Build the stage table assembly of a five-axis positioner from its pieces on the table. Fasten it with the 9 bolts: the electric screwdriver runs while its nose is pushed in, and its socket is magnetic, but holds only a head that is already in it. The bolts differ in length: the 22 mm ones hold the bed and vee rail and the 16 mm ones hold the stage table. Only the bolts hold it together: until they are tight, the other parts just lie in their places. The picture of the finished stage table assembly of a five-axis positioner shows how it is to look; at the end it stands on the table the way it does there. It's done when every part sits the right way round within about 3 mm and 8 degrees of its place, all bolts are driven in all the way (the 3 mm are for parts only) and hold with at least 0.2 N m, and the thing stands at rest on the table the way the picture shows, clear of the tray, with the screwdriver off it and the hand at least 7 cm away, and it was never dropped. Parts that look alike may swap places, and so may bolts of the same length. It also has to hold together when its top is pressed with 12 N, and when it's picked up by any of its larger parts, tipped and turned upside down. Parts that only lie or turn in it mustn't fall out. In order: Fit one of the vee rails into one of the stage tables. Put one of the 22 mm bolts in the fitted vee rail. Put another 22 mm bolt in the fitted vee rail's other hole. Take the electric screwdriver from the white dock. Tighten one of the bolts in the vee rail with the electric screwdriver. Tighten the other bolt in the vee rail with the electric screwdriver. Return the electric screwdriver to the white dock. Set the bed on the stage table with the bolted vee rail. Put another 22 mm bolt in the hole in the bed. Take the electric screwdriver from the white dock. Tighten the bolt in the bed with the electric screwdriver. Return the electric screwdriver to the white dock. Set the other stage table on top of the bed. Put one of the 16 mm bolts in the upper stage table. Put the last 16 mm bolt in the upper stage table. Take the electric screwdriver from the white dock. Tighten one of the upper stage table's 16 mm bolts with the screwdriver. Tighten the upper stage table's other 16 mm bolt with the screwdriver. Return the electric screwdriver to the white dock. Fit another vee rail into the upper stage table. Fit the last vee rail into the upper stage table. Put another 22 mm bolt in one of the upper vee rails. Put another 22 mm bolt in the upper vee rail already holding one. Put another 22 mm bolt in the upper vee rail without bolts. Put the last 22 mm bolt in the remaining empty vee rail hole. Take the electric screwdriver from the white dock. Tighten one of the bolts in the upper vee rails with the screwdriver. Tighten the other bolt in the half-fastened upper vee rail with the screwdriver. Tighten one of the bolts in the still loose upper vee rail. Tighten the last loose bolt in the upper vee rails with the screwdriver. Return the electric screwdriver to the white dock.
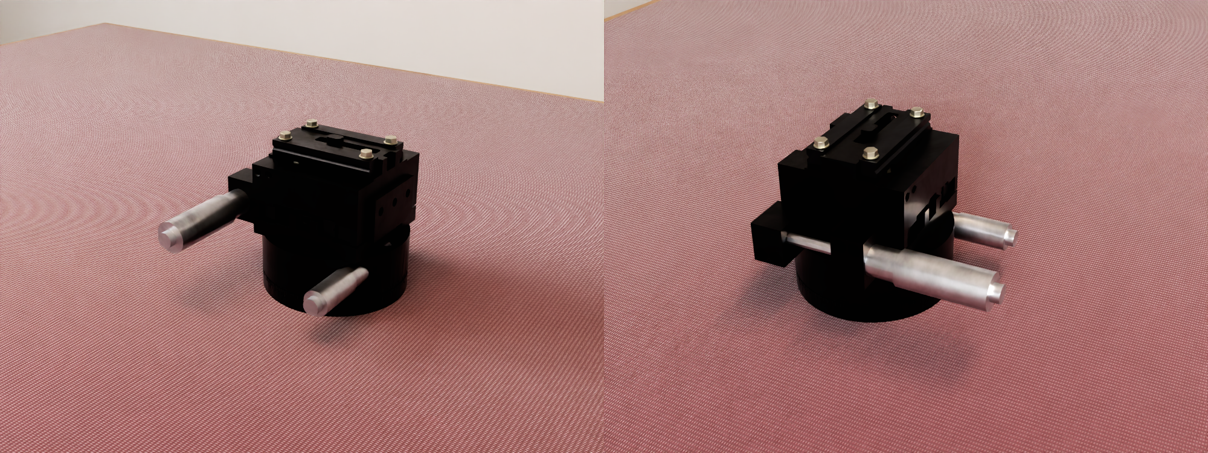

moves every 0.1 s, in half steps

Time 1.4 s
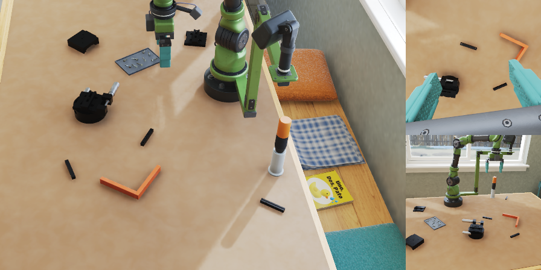C545 R484755582500600500513500401094e529713644

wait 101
R498500501500502500500
R497502502500504500500
R489514505500510500500
R481532508500520500500
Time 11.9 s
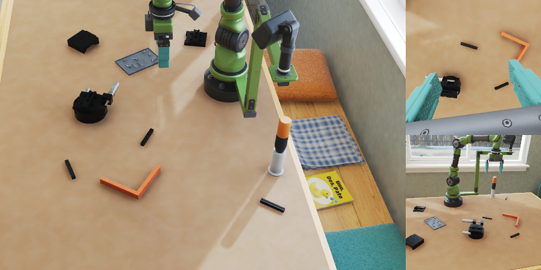C545 R483757582500600500509500400094e529713644

R475554509500526500500
R471578510500530500500
R471592510500530500496
R473598511500528500500
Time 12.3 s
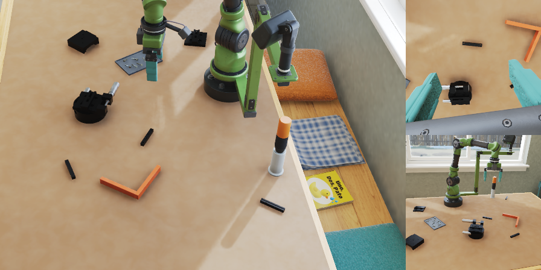C545 R477772585501600500488500401094e528713644

R477598508500524500500
R483598507500520500500
R486596504498516501500
R486596504499514503500
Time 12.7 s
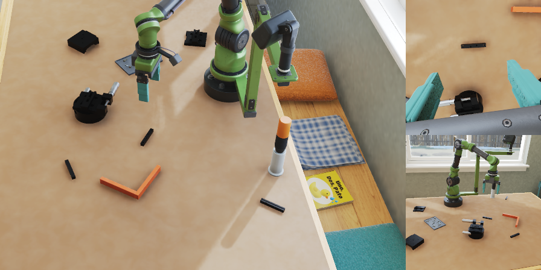C545 R474791586501600500474501403090e525714641

R488596503501512502500
R491598504500510500500
R492600503500508500500
R494600502498506501500
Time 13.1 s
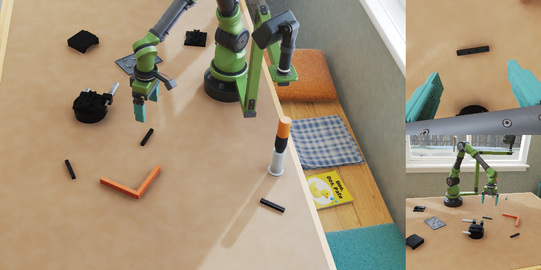C545 R471815587500600501465501406090e518717634

R496594501498504501500
R498586501500504500500
R500566500
R498542501
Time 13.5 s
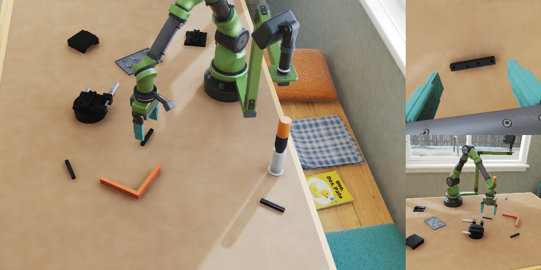C545 R471834587500600501462501407090e511723626

R499520503
R501508502
hold
hold
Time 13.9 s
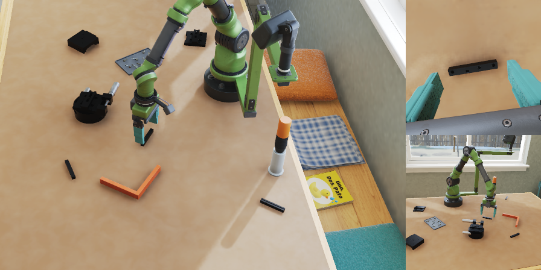C545 R471836588500600501462501407090e510723625

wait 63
R500498500
R500496500501500504500
R503494501503500508500
R506494498506500516500
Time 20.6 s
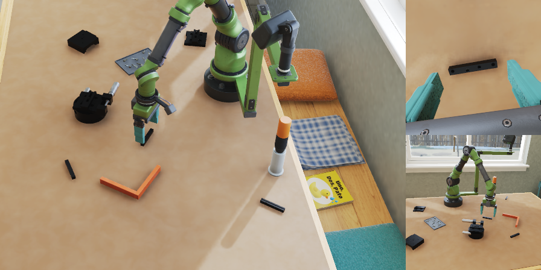C545 R471836588497600501462500407090e512723625

R508496497508500523500
R508506497510500522500
R503516498507500517500
R503518501504500509500
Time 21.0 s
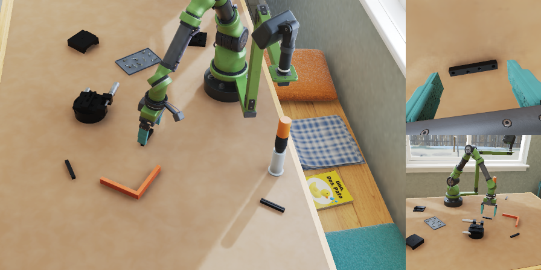C545 R472837587482598507462500407090e518723621

R502512499e496504493
R500512500
R500512500e487504499
R501516502
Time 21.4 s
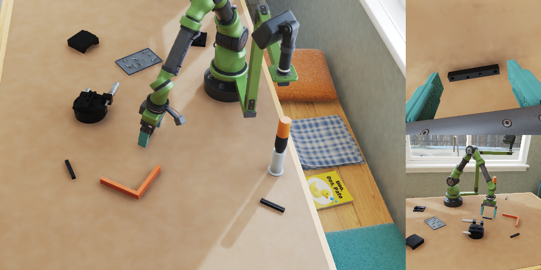C545 R472840587481598508462500407090e517724620

R501516502
R500514500
R500508500
hold
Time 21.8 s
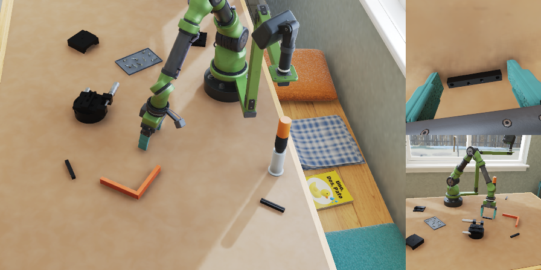C545 R472842587481598508462500407090e515725619

hold
R500500500500500500460
R500500500500500500460
R500500500500500500460
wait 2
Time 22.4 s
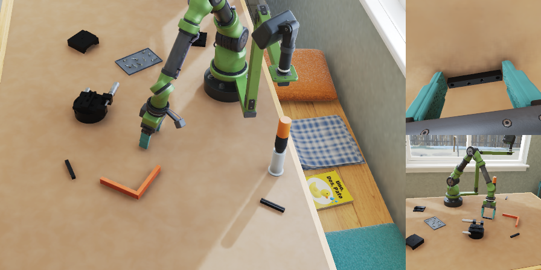C545 R472842587481598508462500407074e515725619

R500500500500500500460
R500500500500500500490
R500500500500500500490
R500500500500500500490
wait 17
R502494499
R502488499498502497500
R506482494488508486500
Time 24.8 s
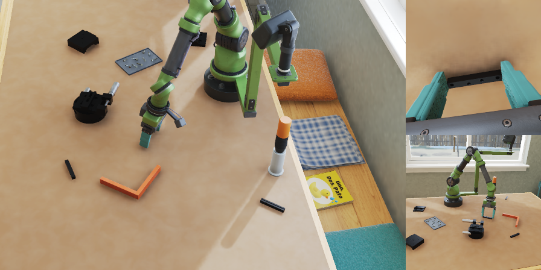C545 R473841587482598507462500408074e515724620

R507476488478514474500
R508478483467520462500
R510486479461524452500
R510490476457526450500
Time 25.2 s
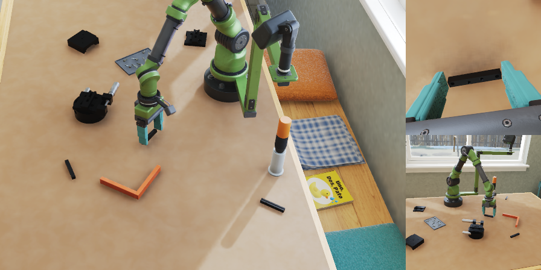C545 R474837584503599490450493413075e506723630

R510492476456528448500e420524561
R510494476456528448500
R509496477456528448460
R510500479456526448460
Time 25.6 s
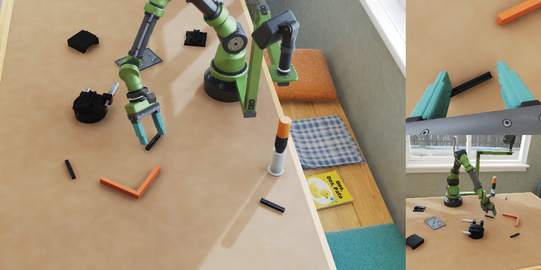C545 R477836579536580452428490431064e490730643

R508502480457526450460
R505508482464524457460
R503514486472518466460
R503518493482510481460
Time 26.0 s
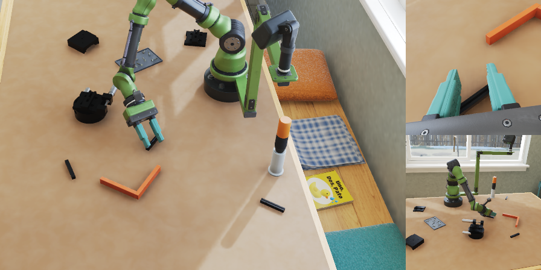C545 R478837575546549426416499446030e474744654

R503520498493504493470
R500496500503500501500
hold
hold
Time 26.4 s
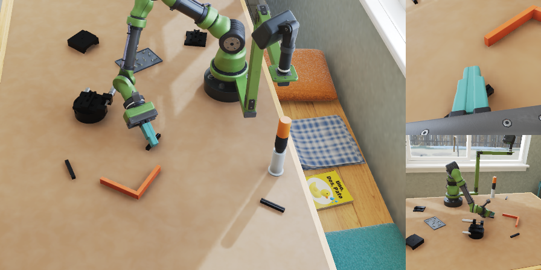C545 R478838574546547425415500447000e473746655

hold
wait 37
R500500500500500500540
R500500500500500500540
R500500500500500500540
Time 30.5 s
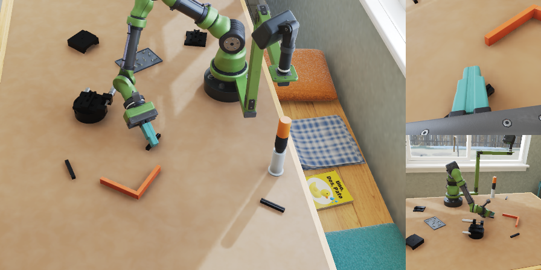C545 R478838575547547425415500447004e473746655

R500500500500500500540
R500500500500500500540
R500500500500500500540
R500500500500500500540
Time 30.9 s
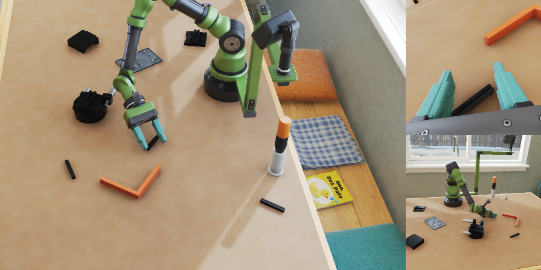C545 R478838575547547425415500447055e473746655

R500500500500500500528
hold
hold
hold
R500496500
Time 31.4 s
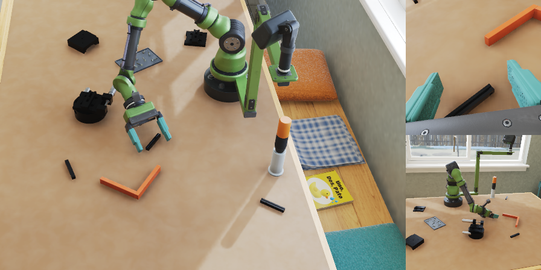C545 R478838575547547425415500447090e473746655

R500488500
R497472502502500503500
R494458506508502504500
R488454515518504509500
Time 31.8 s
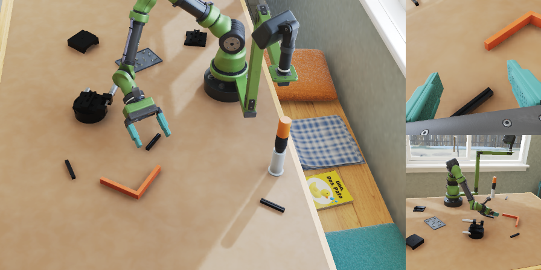C545 R477832575545550426415500448090e478740654

R485456524532508515503
R480464535544512523500
R473472542551514526504
R473484542550514524500
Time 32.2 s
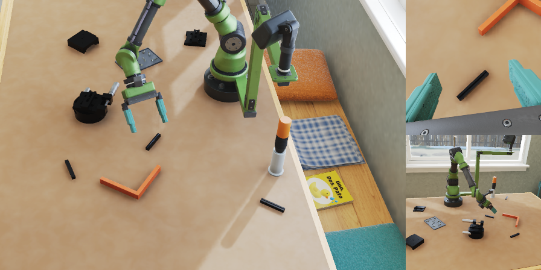C545 R473824582530576442411501455094e497724648

R476494536544512523500
R483502526530508516500
R490506514516504509500
hold
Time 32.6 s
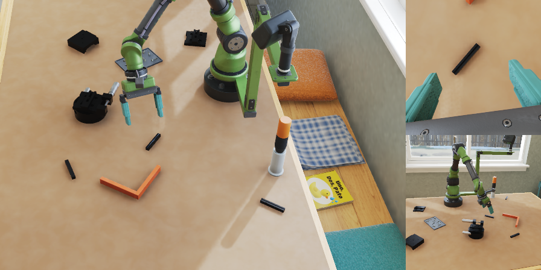C545 R469824588517590459408500461094e506719645

R498502501503500501500
hold
hold
hold
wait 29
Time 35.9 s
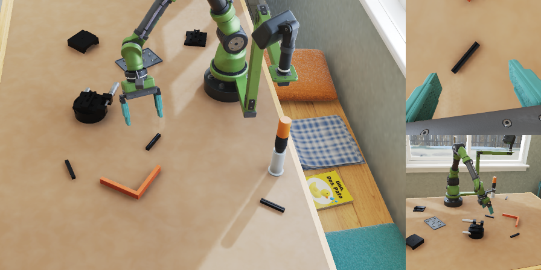C545 R469824588517591461408500461094e506720644

R502498499502494503500
R508496497507486507500
R513498491514470514500
R516506487523454520496
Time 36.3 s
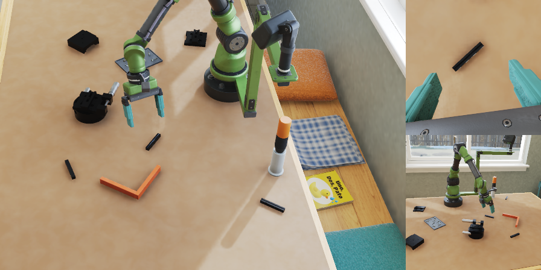C545 R471824587515595471416497446094e507719642

R519516485528444524500
R520528484528442524500
R519542485526446524506
R514550486522454522500
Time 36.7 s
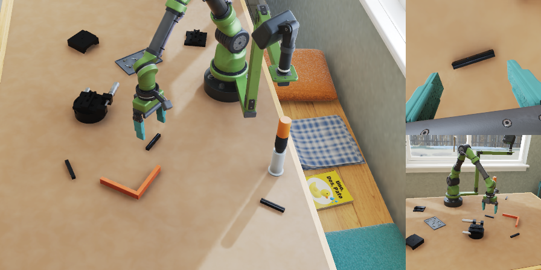C545 R475831584504600496445499416090e508721633

R509544492513470513500
R503530498506486506500
R501514502
hold
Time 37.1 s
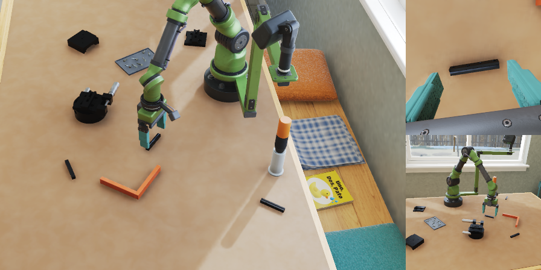C545 R476837583500600500454501411090e507724628

hold
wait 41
R499500498500490500500
R499496498500478500500
R500494500499458498500
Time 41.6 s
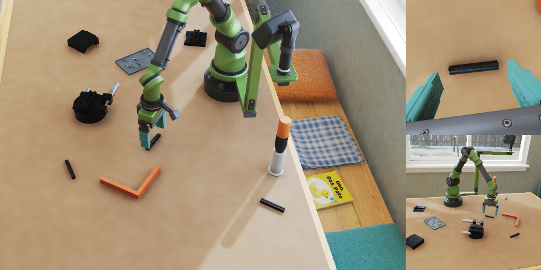C545 R476837583500600500458500409090e506724628

R498494501498440497500
R498496501498430497500
R499496498498426497500
R499498498497426495500
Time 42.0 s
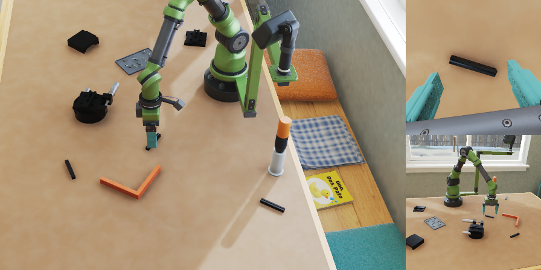C545 R476835583503600499509499400090e503724631

R498500501497426495500
R498500501495426496500
R498498501493426497500
R498500501493426497500e477508523
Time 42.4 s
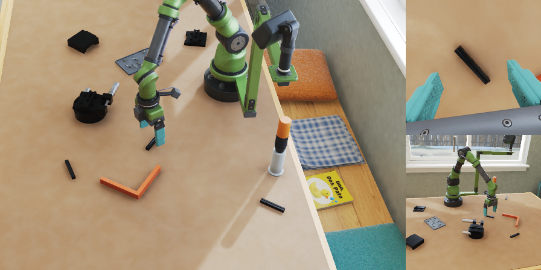C545 R475835583507600498560494421090e499725635

R498500501492426498500
R498500501492426498500
R500500500492426498500
R500500500492428498500
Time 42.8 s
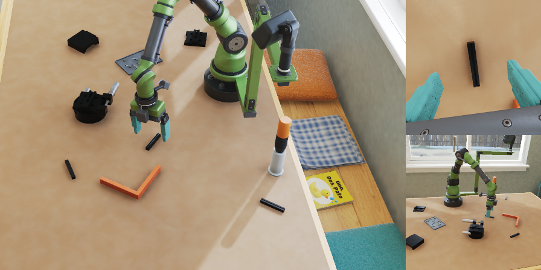C545 R475835583510599496593489465090e494727639

R498500501490428499500
R498502501487426499500
R498502501487426499500
R498502501488428501500
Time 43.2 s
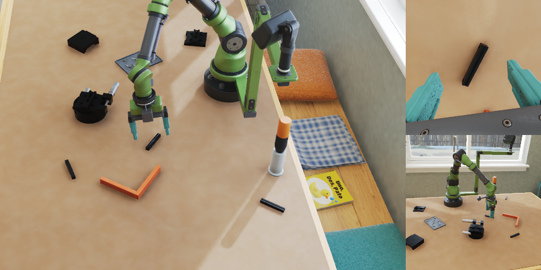C545 R475835583513599494598488513090e490730643

R498502501487428502500
R498502501486428500500
R498502501486428500500
R500506500485432503500
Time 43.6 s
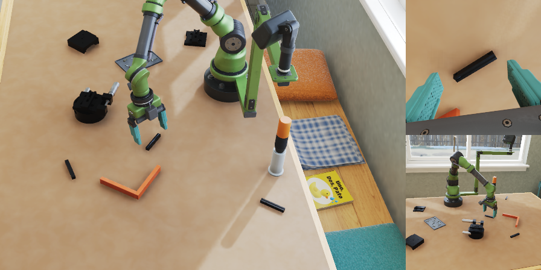C545 R474836584516598492577492563090e485733648

R500510500486438504500
R500514500491456501500
R498514501496478501500e483518507
R500510500
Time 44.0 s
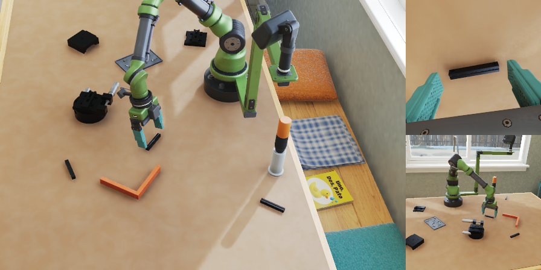C545 R474838584518598490547500588090e481737650

hold
R500502500
hold
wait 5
R500502500
